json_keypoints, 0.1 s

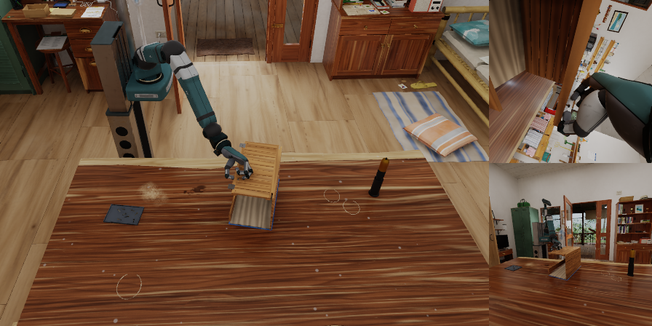R 514 -643 210, -3 -89 -45, 99 -8 9, 17, tips 17 25 106, 17 70 108, 6 44 74. Base. Camera 535 -1672 1282, 0 73 -69, 100 0 1
{"arm": {"points": [517.0, -535.4, 263.9, 495.3, -641.3, 208.6, 531.9, -644.1, 211.9], "thumb": [17.0, 24.8, 106.4], "index": [16.9, 69.5, 108.0], "middle": [6.1, 43.8, 74.3]}, "base": [0.0, 0.0, 0.000]}

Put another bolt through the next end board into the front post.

{"arm": {"points": [516.1, -534.5, 273.2, 494.1, -640.4, 217.9, 531.1, -643.3, 221.3], "thumb": [16.6, 25.1, 106.5], "index": [16.9, 69.6, 107.9], "middle": [6.1, 43.9, 73.8]}, "base": [0.2, 0.0, 0.000]}
